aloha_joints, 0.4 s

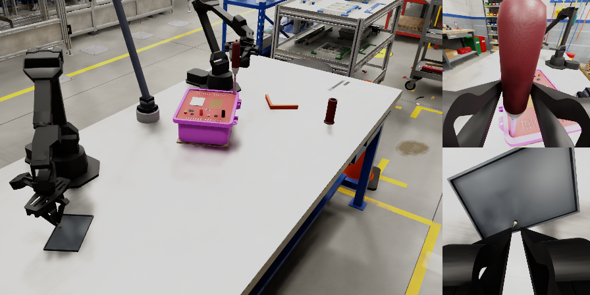R joints -45 1 129 0 50 119, 264 -679 27, -1 0 -100, 28 -96 -1, 12. L joints 12 -32 142 83 60 75, 283 247 259, 26 -93 -27, -96 -27 -2, 34. Camera 1161 -1195 852, -47 72 -52, 83 56 3
[0.201, -0.565, 2.476, 1.449, 1.040, 1.313, 0.52, -0.794, 0.025, 2.256, -0.005, 0.870, 2.071, 0.19]

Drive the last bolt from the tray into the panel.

[0.203, -0.573, 2.445, 1.421, 1.042, 1.365, 0.36, -0.794, 0.025, 2.256, -0.005, 0.870, 2.071, 0.19]
